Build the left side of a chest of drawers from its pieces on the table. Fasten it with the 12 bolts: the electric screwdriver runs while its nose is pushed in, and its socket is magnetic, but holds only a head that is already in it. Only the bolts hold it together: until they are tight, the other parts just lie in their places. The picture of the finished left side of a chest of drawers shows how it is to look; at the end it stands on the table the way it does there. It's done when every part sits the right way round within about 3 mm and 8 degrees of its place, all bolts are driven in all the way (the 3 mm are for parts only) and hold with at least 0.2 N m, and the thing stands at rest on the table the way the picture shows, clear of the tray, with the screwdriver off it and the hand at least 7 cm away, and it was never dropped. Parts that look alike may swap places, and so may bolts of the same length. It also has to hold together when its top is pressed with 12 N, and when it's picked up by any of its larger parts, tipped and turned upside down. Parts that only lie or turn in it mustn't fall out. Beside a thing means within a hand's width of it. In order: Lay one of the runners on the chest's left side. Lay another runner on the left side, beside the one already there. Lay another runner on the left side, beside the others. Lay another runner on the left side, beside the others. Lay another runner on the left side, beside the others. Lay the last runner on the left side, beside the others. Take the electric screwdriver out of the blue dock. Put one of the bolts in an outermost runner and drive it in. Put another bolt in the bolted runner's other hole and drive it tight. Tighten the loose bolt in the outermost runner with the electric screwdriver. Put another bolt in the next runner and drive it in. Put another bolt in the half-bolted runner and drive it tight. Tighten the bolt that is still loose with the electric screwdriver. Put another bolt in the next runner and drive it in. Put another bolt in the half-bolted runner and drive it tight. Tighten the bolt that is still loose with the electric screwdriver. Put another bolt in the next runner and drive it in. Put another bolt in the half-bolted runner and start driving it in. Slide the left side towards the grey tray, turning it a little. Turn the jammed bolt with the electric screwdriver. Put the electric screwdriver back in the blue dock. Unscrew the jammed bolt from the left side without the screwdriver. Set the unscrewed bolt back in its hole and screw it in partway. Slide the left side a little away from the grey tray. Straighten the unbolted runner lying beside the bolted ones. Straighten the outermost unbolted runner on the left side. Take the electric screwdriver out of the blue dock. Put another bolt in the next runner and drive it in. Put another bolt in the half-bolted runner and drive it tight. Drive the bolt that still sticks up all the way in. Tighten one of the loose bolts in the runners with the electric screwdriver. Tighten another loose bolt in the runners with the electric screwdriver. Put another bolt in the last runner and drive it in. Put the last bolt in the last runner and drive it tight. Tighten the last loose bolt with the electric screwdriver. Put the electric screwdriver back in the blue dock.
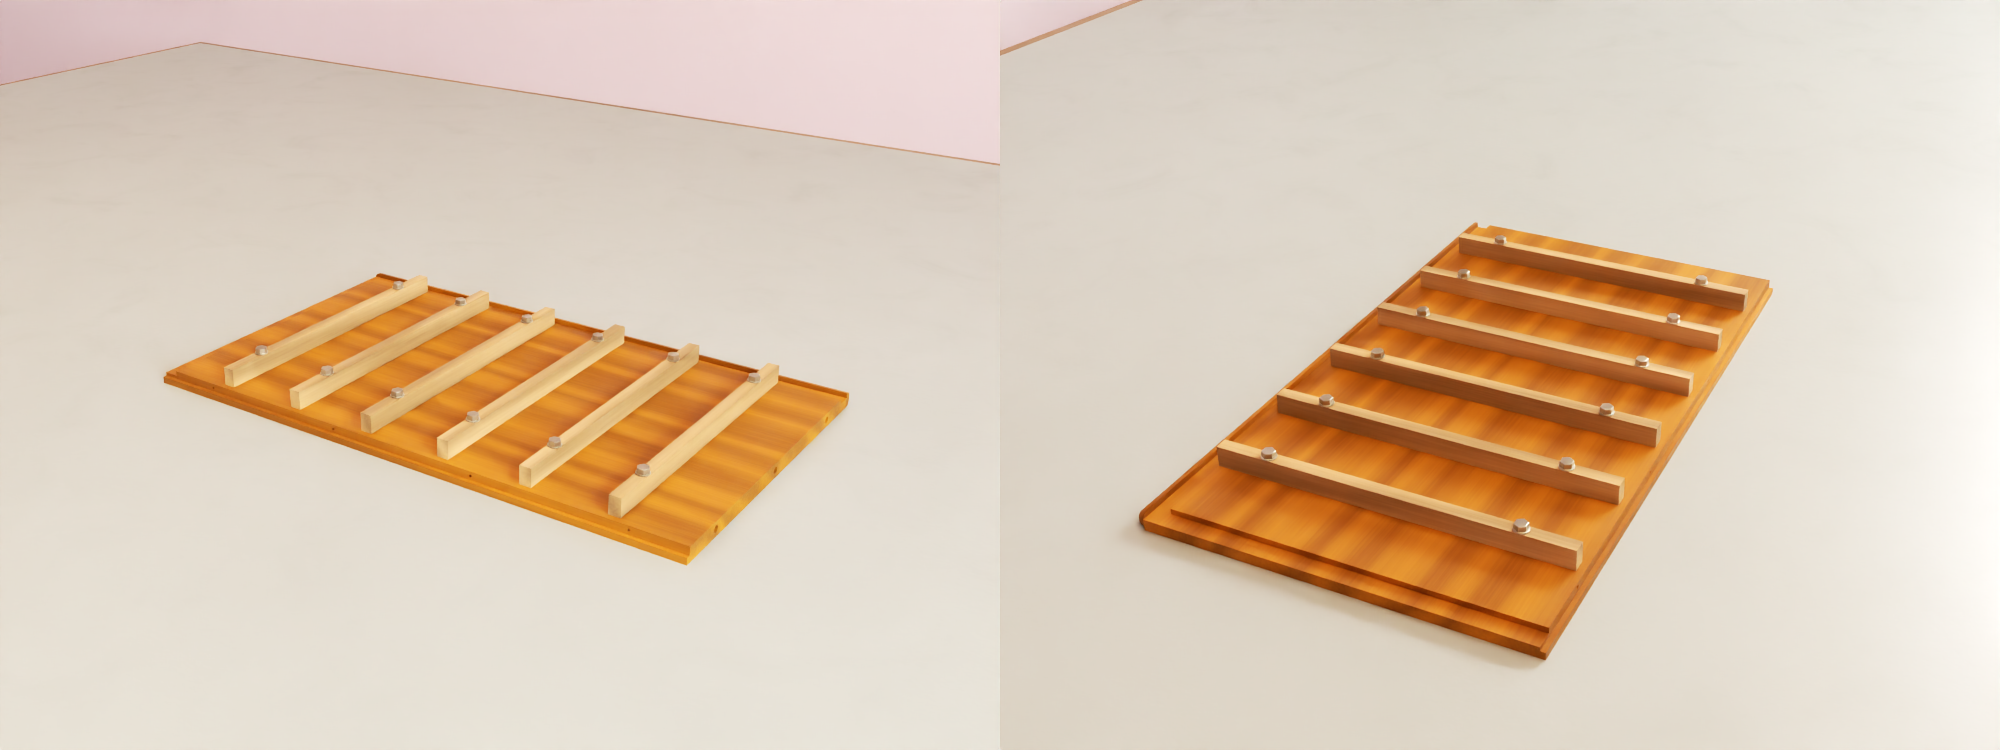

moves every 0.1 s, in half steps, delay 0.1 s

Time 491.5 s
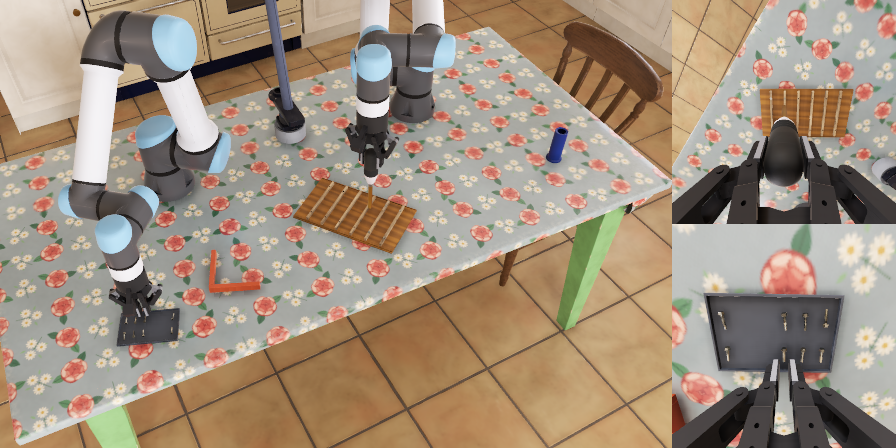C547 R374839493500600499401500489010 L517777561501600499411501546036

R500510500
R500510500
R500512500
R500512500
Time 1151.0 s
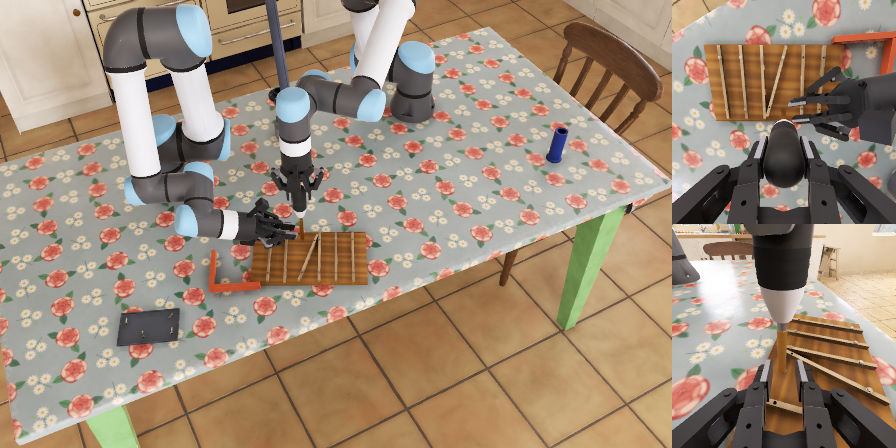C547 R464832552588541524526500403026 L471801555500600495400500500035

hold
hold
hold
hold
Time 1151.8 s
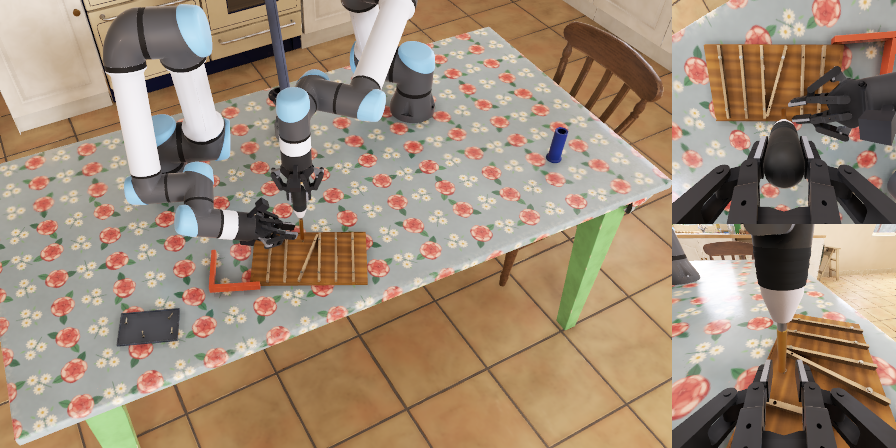C547 R464832552588541524526500403026 L471801555500600495400500500035

hold
hold
hold
hold
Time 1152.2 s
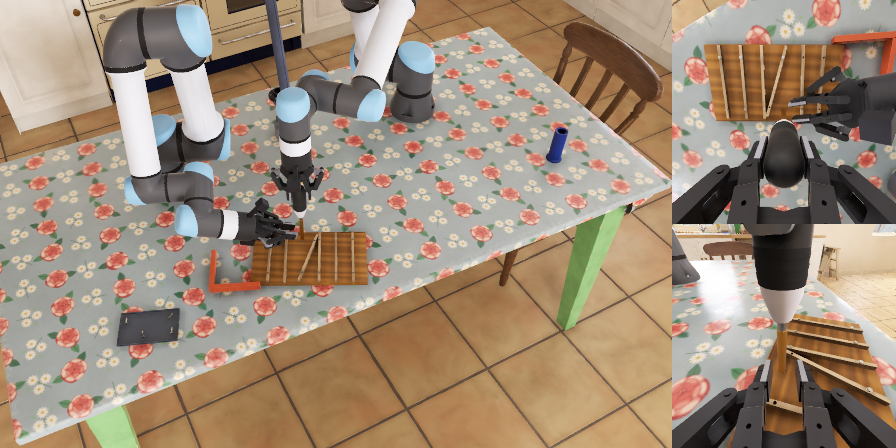C547 R464832552588541524526500403026 L471801555500600495400500500035

hold
hold
hold
hold
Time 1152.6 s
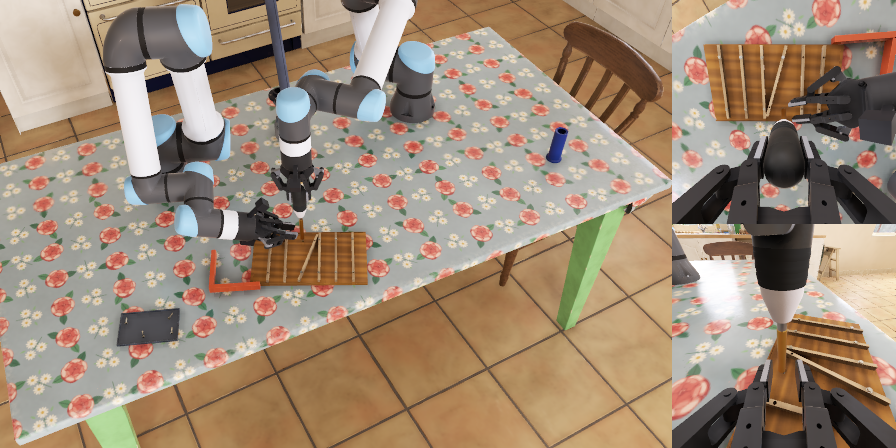C547 R464832552588541524526500403026 L471801555500600495400500500035

L500500500500508500500
L500500500500520500500
L500500500500528500500
L502500501500532500500
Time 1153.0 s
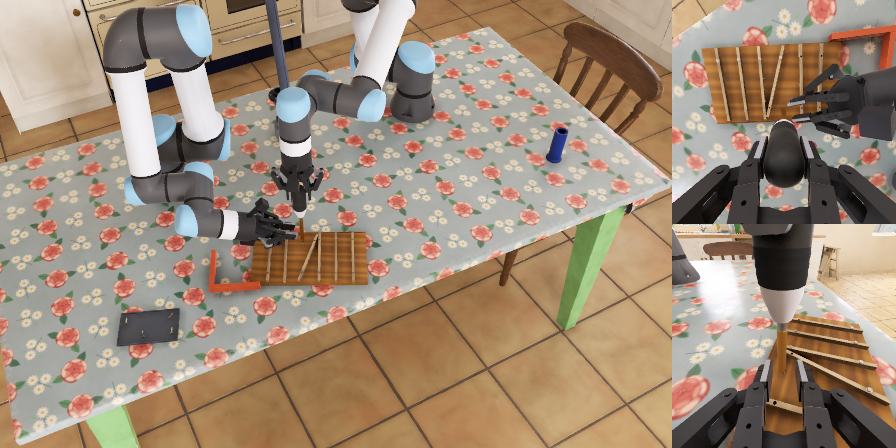C547 R464832552588541524526500403026 L471801555499600495400500507035

L502500501500532500500
L499500502500532500500
L497500501500532500500
L497500501500532500500
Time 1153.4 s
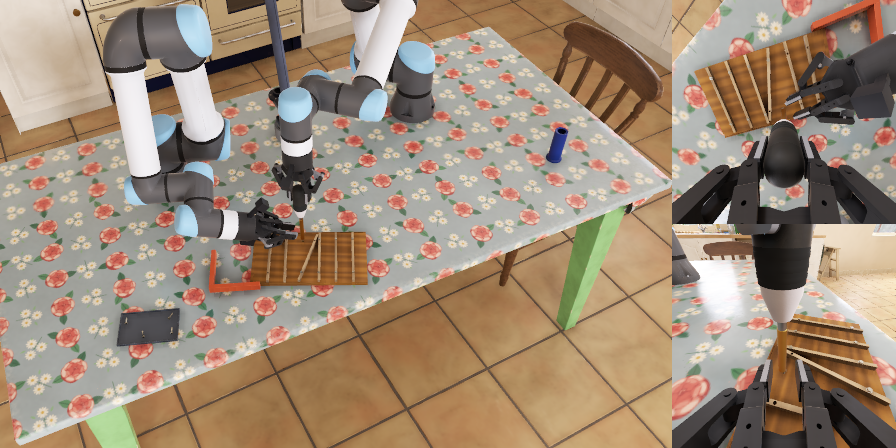C547 R464832552588541524526500403026 L471801555498600495405500532035

L498500499500530500500
L499500497502530501500
L501500498501532503500
L503500499499532502500
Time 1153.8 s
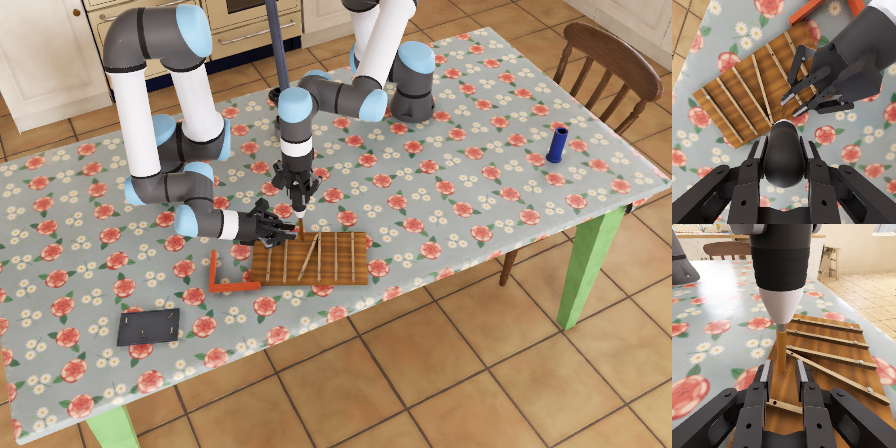C547 R464832552588541524526500403026 L471801555497600496415500553035

L503500499500532500500
L500500500500532500500
L499500502500530500500
L499500502500530500500
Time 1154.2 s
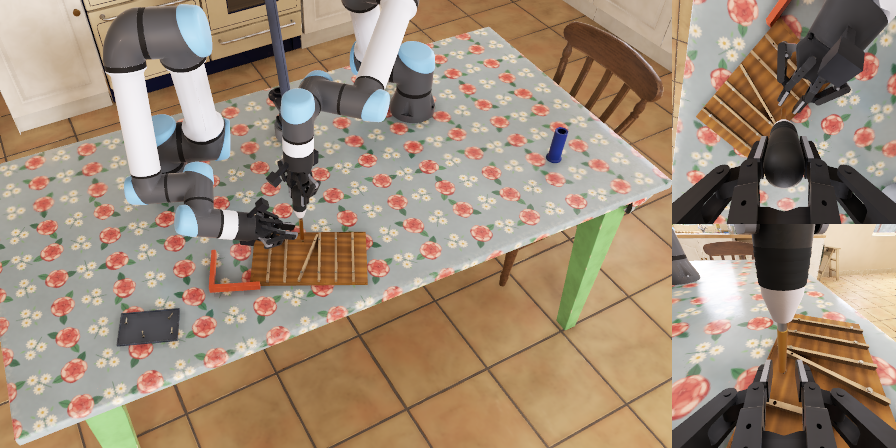C547 R464832552588541524526500403026 L471801555496600497431499573035

L500500500500532500500
L500500500500532500500
L500498500499532502500
L500500500499532502500
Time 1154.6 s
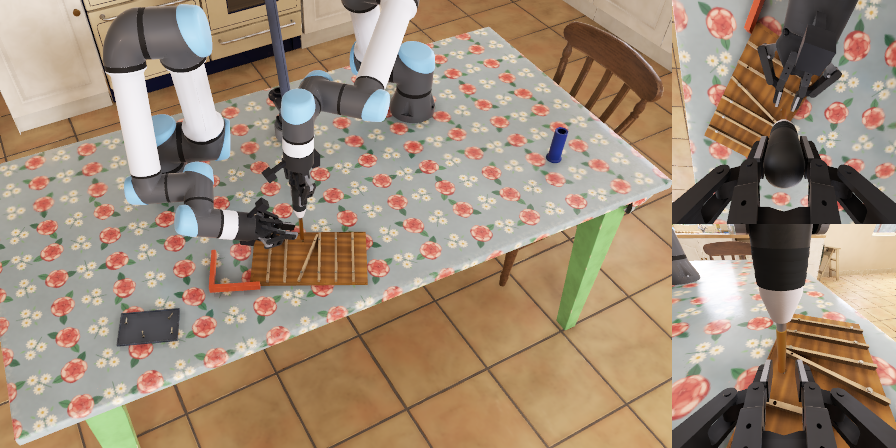C547 R464832552588541524526500403026 L471801555495600498451499587035

L501500498500524500500
L500500500500510500500
L500500500
hold
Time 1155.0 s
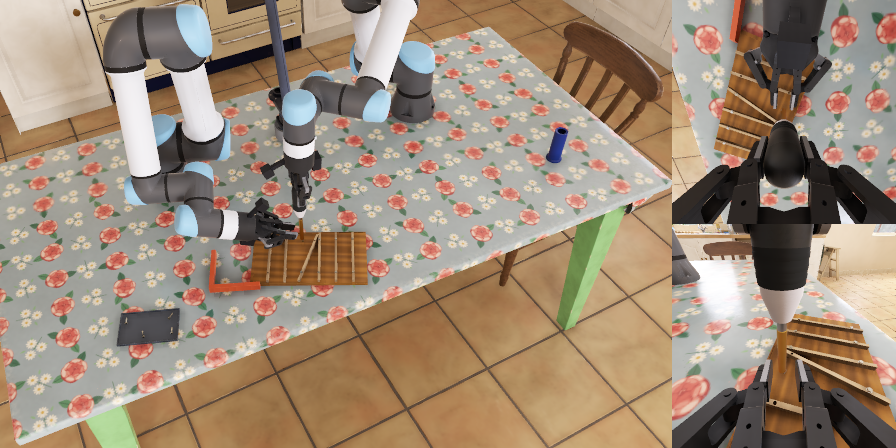C547 R464832552588541524526500403026 L471801555494600499466499594035

hold
hold
hold
hold
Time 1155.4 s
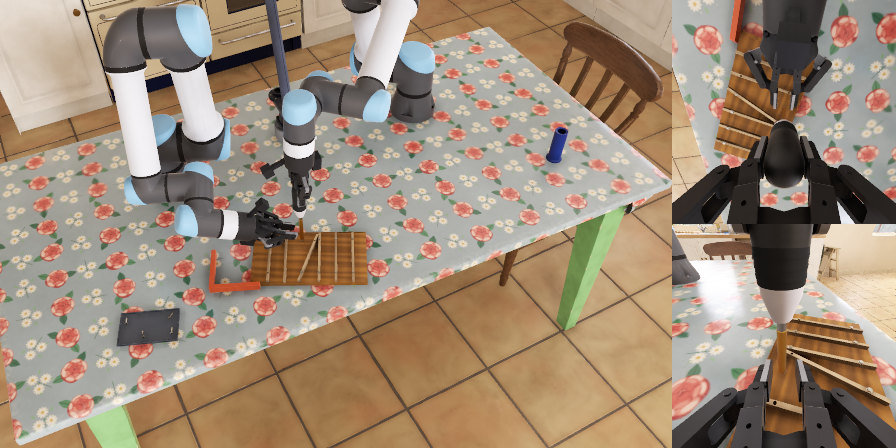C547 R464832552588541524526500403026 L471801555495600499466499594035

hold
hold
hold
hold
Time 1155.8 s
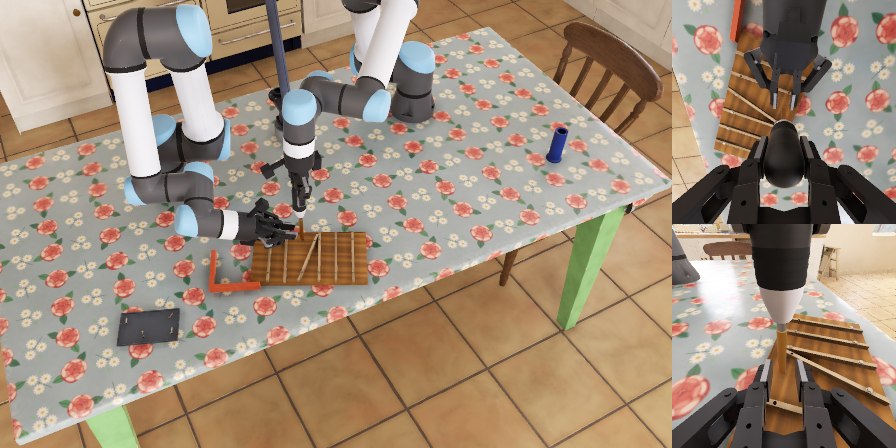C547 R464832552588541524526500403026 L471801555495600499466499594035

hold
hold
hold
hold
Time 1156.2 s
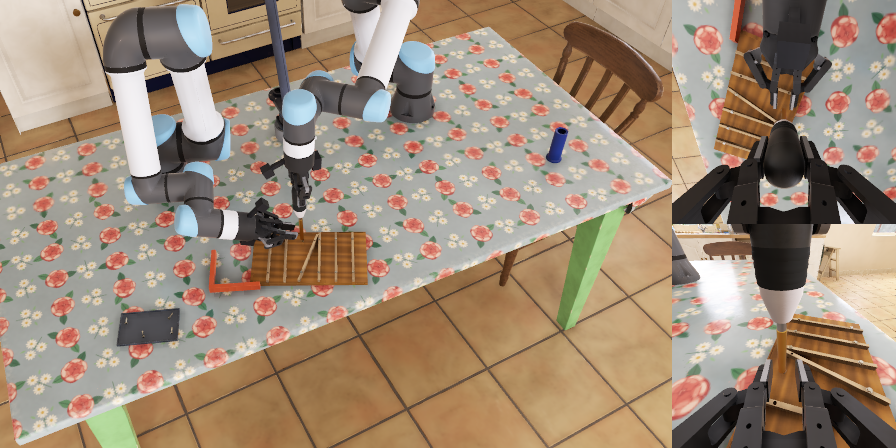C547 R464832552588541524526500403026 L471801555495600499466499594035

hold
hold
hold
hold
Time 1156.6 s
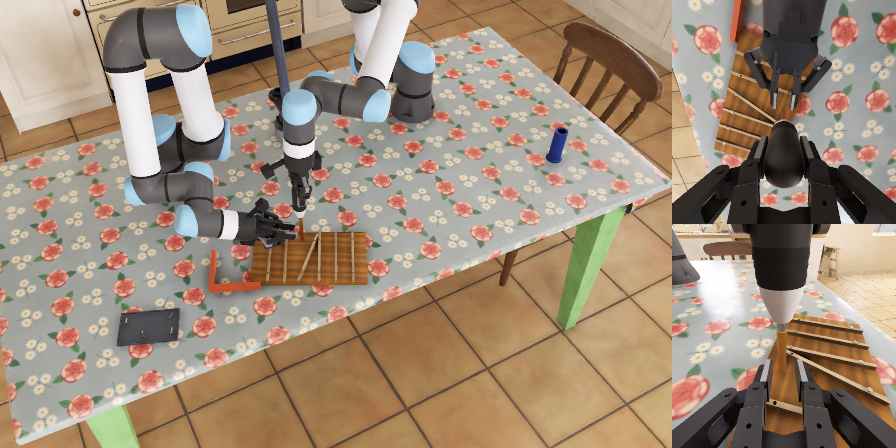C547 R464832552588541524526500403026 L471801555495600499466499594035

hold
hold
hold
hold
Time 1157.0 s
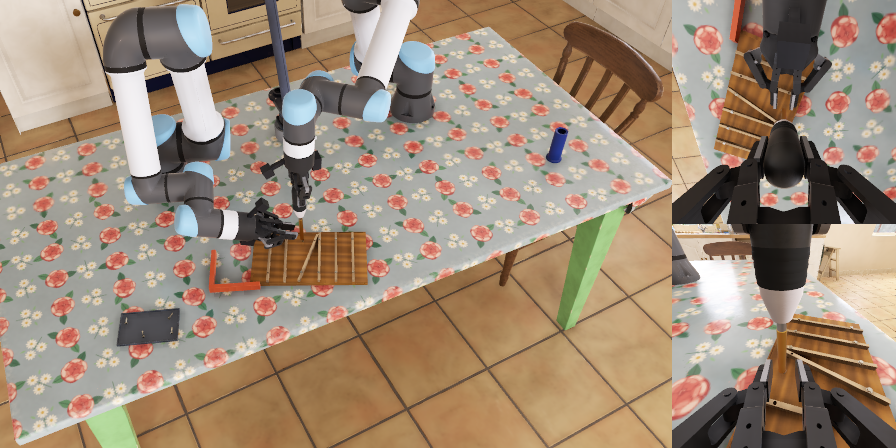C547 R464832552588541524526500403026 L471801555495600499466499594035

hold
hold
hold
hold
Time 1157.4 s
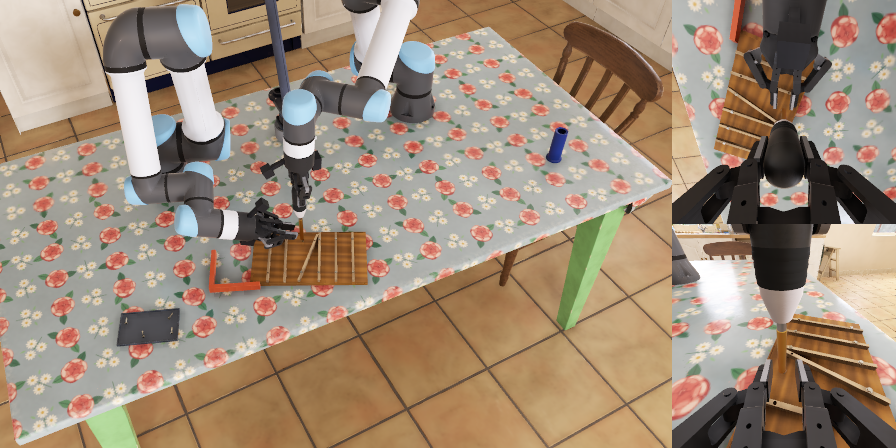C547 R464832552588541524526500403026 L471801555495600499466499594035

hold
hold
hold
hold
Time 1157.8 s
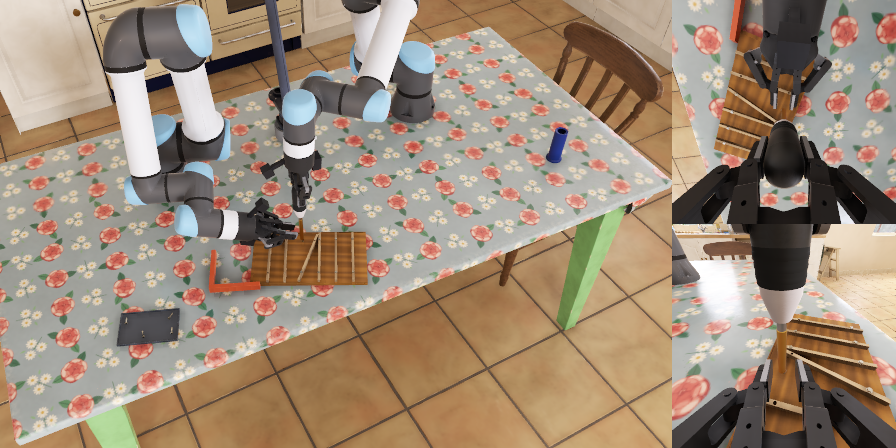C547 R464832552588541524526500403026 L471801555495600499466499594035

hold
hold
hold
hold
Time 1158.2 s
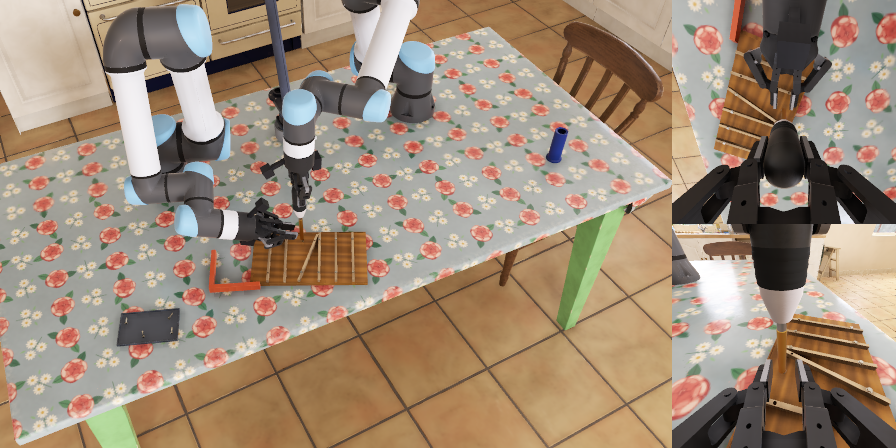C547 R464832552588541524526500403026 L471801555495600499466499594035

hold
hold
hold
hold
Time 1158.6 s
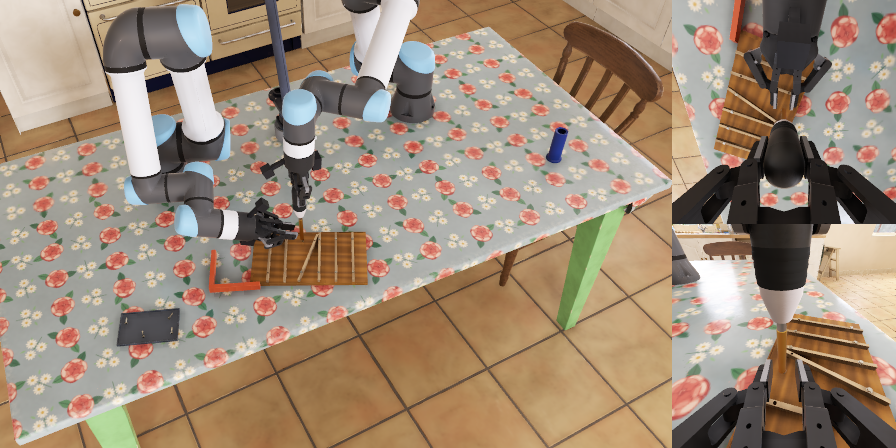C547 R464832552588541524526500403026 L471801555494600499466499594035

hold
hold
hold
hold
